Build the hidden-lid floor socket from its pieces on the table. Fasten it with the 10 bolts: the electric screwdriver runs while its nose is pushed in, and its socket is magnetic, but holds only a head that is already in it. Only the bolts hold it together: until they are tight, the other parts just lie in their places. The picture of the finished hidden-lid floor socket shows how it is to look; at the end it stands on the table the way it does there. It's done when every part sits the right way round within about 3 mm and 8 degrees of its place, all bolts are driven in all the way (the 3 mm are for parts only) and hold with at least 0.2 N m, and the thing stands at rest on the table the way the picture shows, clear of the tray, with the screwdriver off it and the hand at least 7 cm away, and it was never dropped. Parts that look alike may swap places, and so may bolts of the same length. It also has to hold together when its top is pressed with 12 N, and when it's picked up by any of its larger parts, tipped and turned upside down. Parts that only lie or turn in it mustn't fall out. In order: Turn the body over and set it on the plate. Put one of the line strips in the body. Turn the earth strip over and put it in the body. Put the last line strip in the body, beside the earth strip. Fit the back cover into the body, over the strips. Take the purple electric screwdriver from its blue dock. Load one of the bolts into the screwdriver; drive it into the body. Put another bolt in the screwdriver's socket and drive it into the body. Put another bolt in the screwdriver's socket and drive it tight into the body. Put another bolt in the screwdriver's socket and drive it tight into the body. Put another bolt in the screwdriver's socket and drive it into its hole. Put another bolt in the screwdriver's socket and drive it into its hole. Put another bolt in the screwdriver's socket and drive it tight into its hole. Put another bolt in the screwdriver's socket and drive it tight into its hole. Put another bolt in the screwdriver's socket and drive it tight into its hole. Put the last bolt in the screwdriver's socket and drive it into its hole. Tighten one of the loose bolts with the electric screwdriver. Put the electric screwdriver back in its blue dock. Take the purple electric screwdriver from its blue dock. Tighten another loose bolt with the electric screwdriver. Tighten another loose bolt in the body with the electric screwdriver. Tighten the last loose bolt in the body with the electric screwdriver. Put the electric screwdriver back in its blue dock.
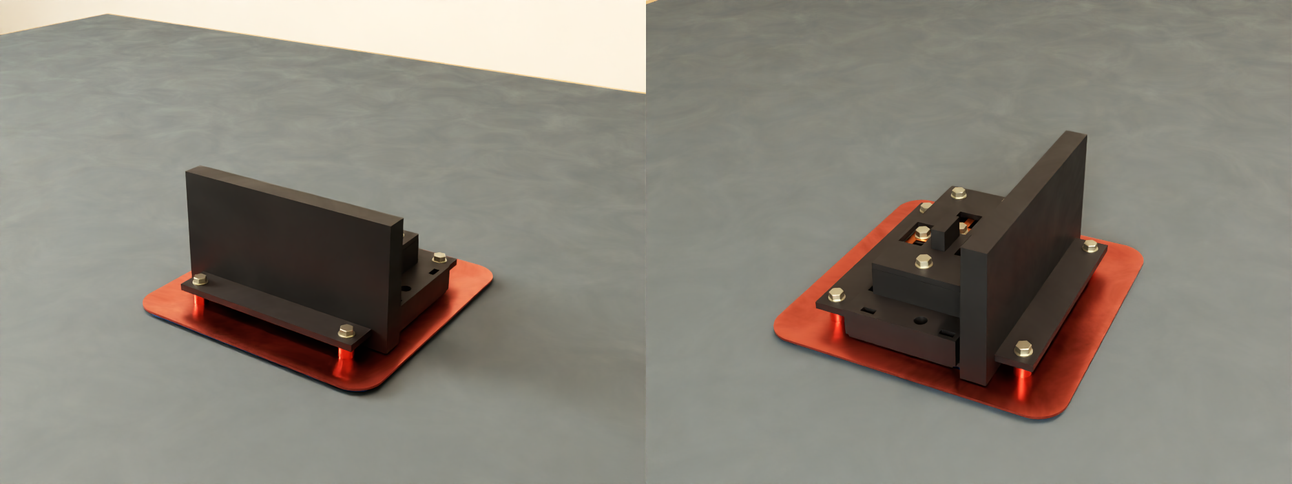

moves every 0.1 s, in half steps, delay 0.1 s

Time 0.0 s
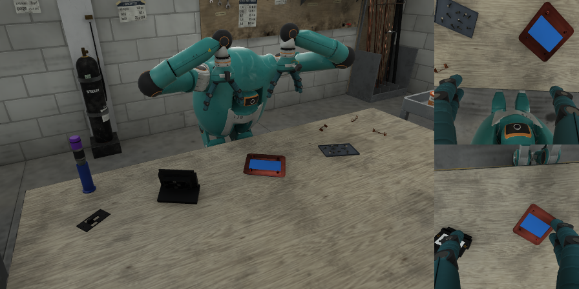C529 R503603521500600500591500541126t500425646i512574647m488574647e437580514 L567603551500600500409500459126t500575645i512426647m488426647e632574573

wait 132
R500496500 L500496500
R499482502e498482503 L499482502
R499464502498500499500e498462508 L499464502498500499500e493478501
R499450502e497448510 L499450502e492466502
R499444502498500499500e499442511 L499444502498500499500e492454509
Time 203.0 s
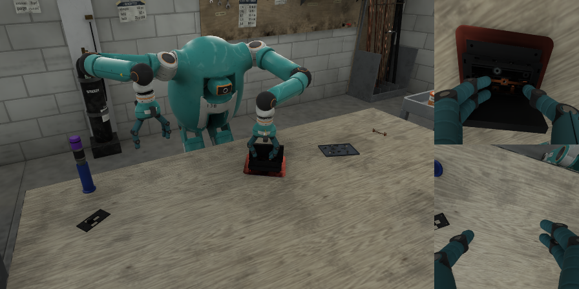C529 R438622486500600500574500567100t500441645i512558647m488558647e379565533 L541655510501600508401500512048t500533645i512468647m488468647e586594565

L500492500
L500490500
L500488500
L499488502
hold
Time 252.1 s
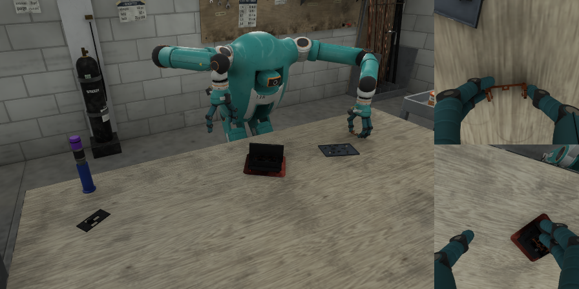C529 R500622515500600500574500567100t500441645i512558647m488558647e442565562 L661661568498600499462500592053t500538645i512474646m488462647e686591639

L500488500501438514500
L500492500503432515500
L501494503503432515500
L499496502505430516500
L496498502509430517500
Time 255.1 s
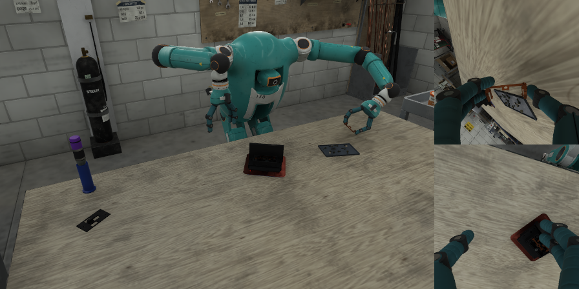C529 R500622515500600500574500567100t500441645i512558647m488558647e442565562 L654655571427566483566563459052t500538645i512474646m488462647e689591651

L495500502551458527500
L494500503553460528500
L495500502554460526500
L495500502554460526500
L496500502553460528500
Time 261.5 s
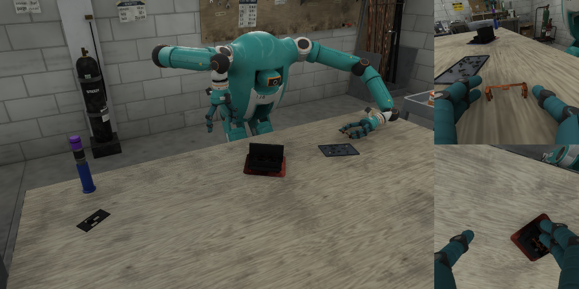C529 R500622515500600500574500567100t500441645i512558647m488558647e442565562 L652664572407527476480517597077t500548646i512455647m488453647e685604643

L502490501
L502480501
L499470502
L500464500497502498500t500495500i500504500m500505500
L500460500491504495500
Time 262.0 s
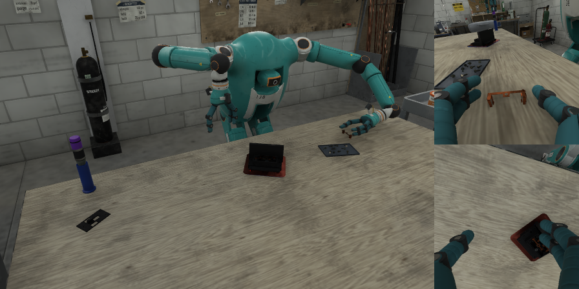C529 R500622515500600500574500567100t500441645i512558647m488558647e442565562 L653657573407528477481518597076t500547646i512454647m488453647e687599645

L500464500482508487500t500489500i500511500m500512500
L501474498471514479500t500493500i500506500m500506500
L499484497459518470500t500495499
L498492499452524464500t500486497i500511498m500511498
L498494499450528463500t500478495i500518497m500517497
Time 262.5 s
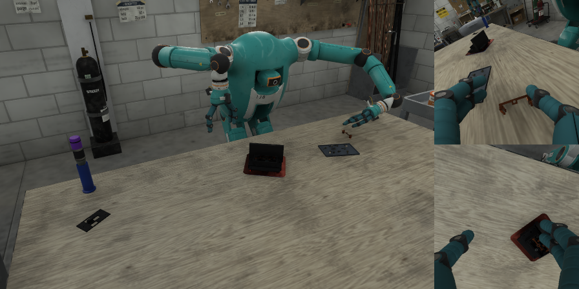C529 R500622515500600500574500567100t500441645i512558647m488558647e442565562 L652651573412542479502549587055t500536645i512463647m488463647e689591649

L498496499450530463500t500478494i500519496m500519496
L498496499451534461500t500506502i500497501m500497501
L497496501453538462500
L497496501456540464500
L498496499458542465500
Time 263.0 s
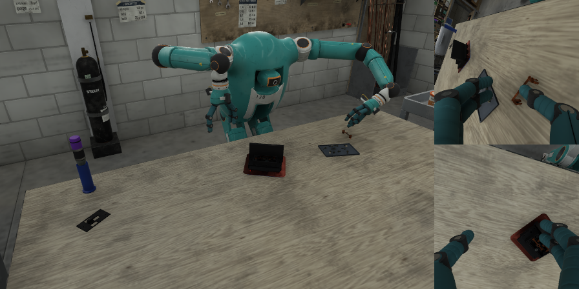C529 R500622515500600500574500567100t500441645i512558647m488558647e442565562 L652651573423561482544572554043t500530645i512470646m488470646e690586651

L497496498461544464500
L496496500461546464500
L497496498464548466500
L497498498467550465500
L497498498469552466500
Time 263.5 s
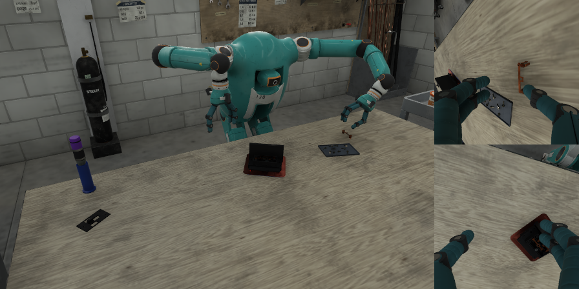C529 R500622515500600500574500567100t500441645i512558647m488558647e442565562 L652650572442581486582557494050t500534645i512467647m488467646e690581652

L497498501471556465500e499482490
L497498501475556467500
L497498501478558469500
L496496500481560469500
L496498500484560468500
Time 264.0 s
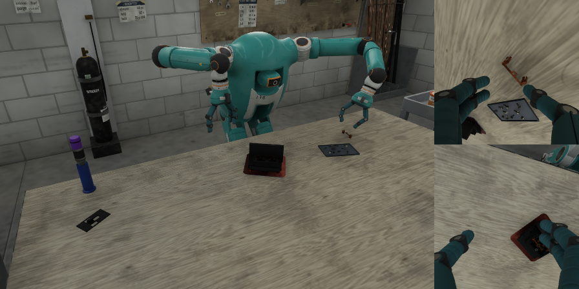C529 R500622515500600500574500567100t500441645i512558647m488558647e442565562 L651650573464593492575524438050t500534645i512467647m488467646e689578648

L497496498487562470500
L496496500491562472500
L496496500492560473500
L497496501495554476500
L498498499496544482500e495490481
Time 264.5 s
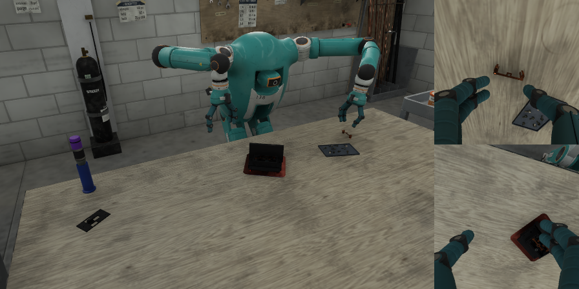C529 R500622515500600500574500567100t500441645i512558647m488558647e442566562 L651649572485599496537502407050t500534645i512467647m488467646e688578643

L498502499498530487500
L498502499498516492500
L500502500
hold
hold
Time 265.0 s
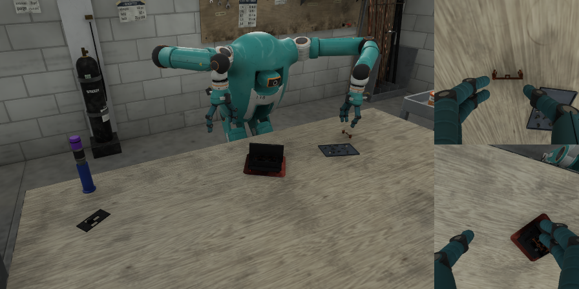C529 R500622515500600500574500567100t500441645i512558647m488558647e442566562 L651650572493600497517498402050t500534645i512467647m488467646e687576640

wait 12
L500502500
L500510500
L501518498
L501528498
L503534499
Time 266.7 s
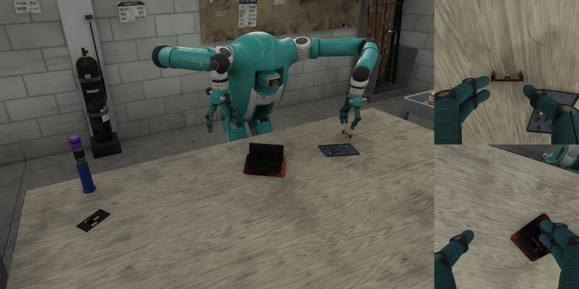C529 R500622515500600500574500567100t500441645i512558647m488558647e442566562 L651652572493600497518498402050t500534645i512467647m488467646e687577640

L503532499
L500524500
L499518502
L502512501
L501508498
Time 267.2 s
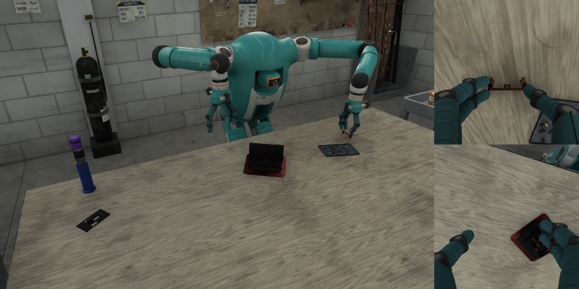C529 R500622515500600500574500567100t500441645i512558647m488558647e442566562 L651659572493600497518498402050t500534645i512467647m488467646e687581639

L498506499
hold
hold
Lt500495500i500505500m500505500
hold
Lt500495500
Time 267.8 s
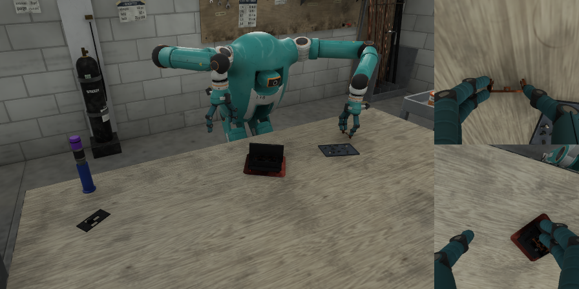C529 R500622515500600500574500567100t500441645i512558647m488558647e442566562 L651660572493600497518498402047t500532645i512469647m488468646e687582638

Lt500499500i500501500m500501500
Lt500497499i500502499m500502499
Lt500493498i500504499m500505499
Lm500506499
Lt500492498i500504499m500506499
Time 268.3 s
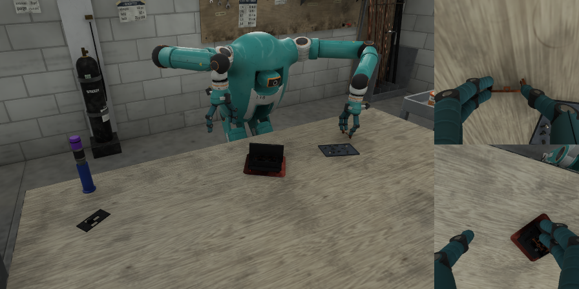C529 R500622515500600500574500567100t500441645i512558647m488558647e442566562 L651660572493600497518498402041t500530645i512473646m488469646e687582638

hold
hold
L500500500
hold
L500498500
hold
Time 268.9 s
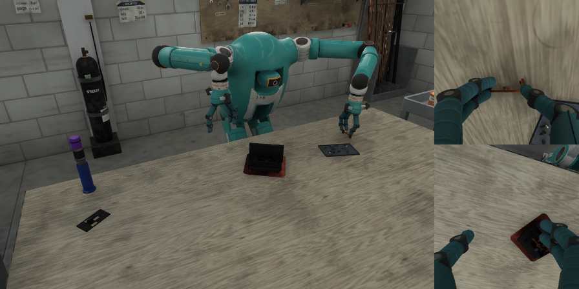C529 R500622515500600500574500567100t500441645i512558647m488558647e442566562 L651660572493600497518498402040t500529645i512476645m488469646e687582638

L500496500m500507499
L501496498
hold
L500498500
L500496500
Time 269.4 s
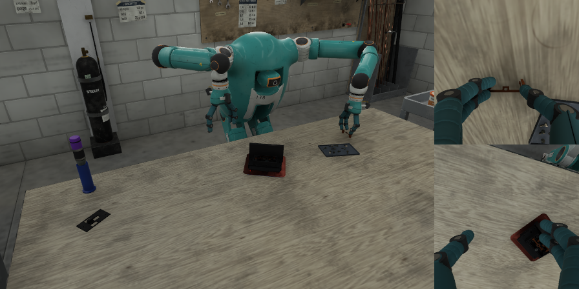C529 R500622515500600500574500567100t500441645i512558647m488558647e442566562 L651660572493600497518498402039t500528645i512476645m488468647e687581639

L502494501
L500494500
L500494500
L500494500
L500492500
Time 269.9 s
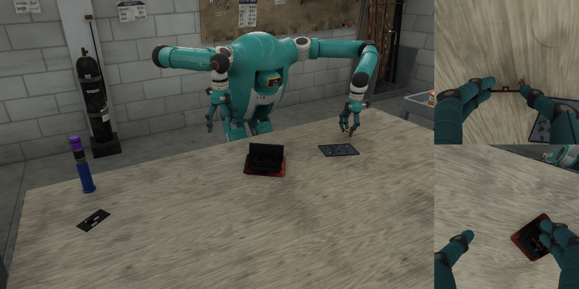C529 R500622515500600500574500567100t500441645i512558647m488558647e442566562 L651658572493600497518498402039t500528645i512476645m488468647e687581639

L500490500
L499492502
hold
hold
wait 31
R500494500 L502496501
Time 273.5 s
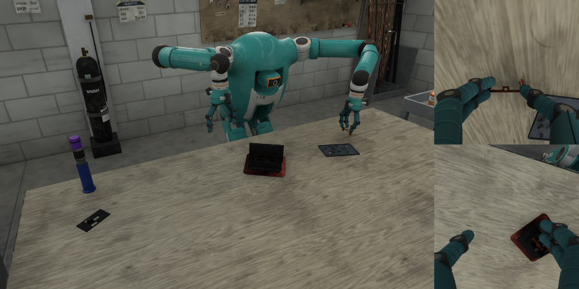C529 R500622515500600500574500567100t500441645i512558647m488558647e442566562 L651656572493600497518498402039t500528645i512476645m488468647e687580639

R499480502 L502488501500498500500
R499460502 L507478499500490500500
R498436503 L518464496503480499500
R498418503 L532454493503466499500
R499414502 L544452488501450498500
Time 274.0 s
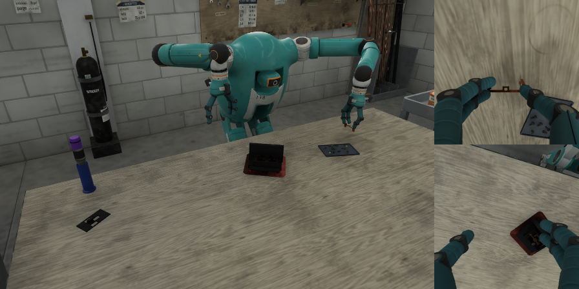C529 R500611515500600499574500567100t500441645i512558647m488558647e442564562 L654650572493600497529499404039t500528645i512476645m488468647e687578640

R501424498 L555454483501440498500
R502446497 L562454480501436498500
R499470497e508492493 L567458483501432498500e499476506
R501490498 L568460486500432500500
R500498500 L563460485500438500500
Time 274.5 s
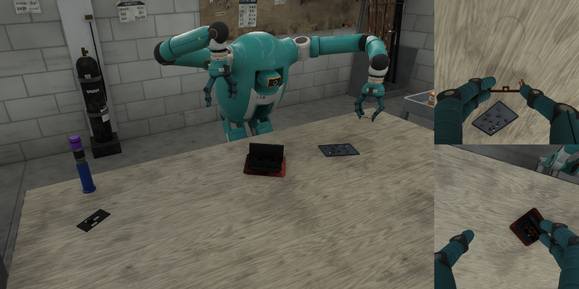C529 R500596515500600500574500567100t500441645i512558647m488558647e445562560 L672636567497600495581499442039t500528645i512476645m488468647e687571643

L554464487501446498500
L539470488501458498500
L526482491500472500500
L515490494498484499500
hold
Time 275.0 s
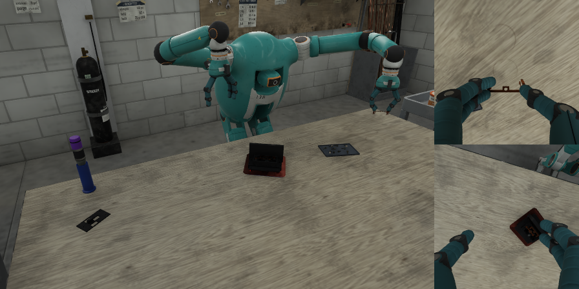C529 R500596515500600500574500567100t500441645i512558647m488558647e445562560 L682630564499600494597500474039t500528645i512476645m488468647e687569642

hold
L500500500
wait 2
B500499500
B500497500
B500494500
B500492500
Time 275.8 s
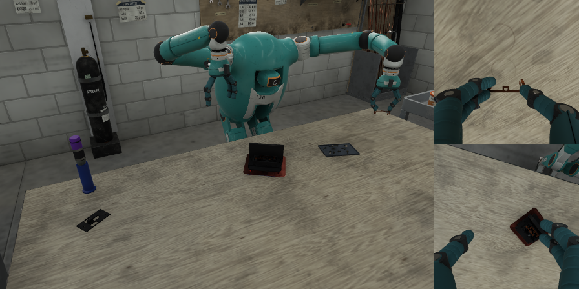C529 R500596515500600500574500567100t500441645i512558647m488558647e445562559 L682630564499600494597499474039t500528645i512476645m488468647e686569642

B500489500
B500487500
B500485500
B500483500
B500481500
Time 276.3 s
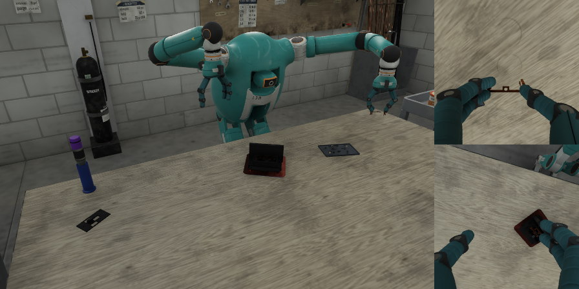C529 R494596512500600500574500567100t500441645i512558647m488558647e439562557 L676630561499600494597499474039t500528645i512476645m488468647e681569640

B500479500
B500477500
B499475500
B499473500
B500472500
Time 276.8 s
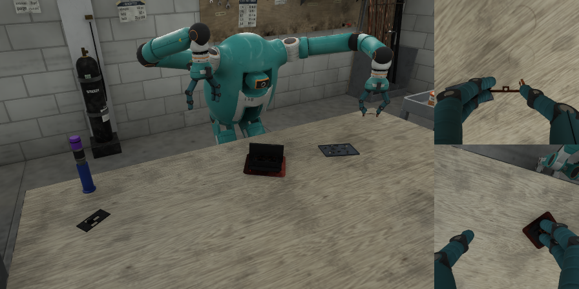C529 R483596507500600500574500567100t500441645i512558647m488558647e428562552 L665630557499600494597499474039t500528645i512476645m488468647e670569635

B500470500
B500468500
B500467500
B500466499
B500465499
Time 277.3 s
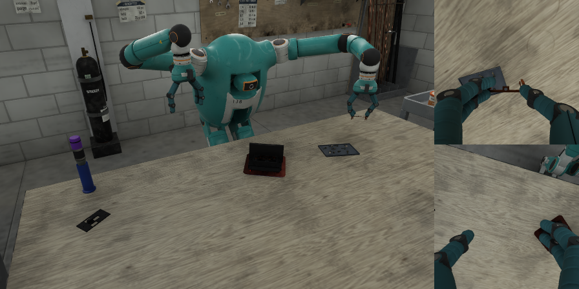C529 R467596500500600500574500567100t500441645i512558647m488558647e412562545 L650630550499600494597499474039t500528645i512476645m488468647e654569628

B500464500
B499463500
B499462500
B500462500
B500461500
